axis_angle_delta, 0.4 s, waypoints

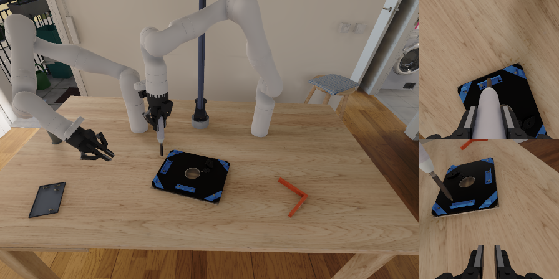R 416 -356 138, 6 74 -67, 94 -28 -22, 13. L 349 -148 249, 0 -5 -100, -80 60 -3, 30. Camera 1072 28 783, -77 2 -64, 0 100 4

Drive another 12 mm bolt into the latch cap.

right position: 0.9 -2.4 -0.7; rotation: -0.21 0.73 -0.65 18.0; gripper: 1.2
left position: -1.6 1.6 -3.7; rotation: 1.00 -0.06 -0.01 2.6; gripper: 0.0
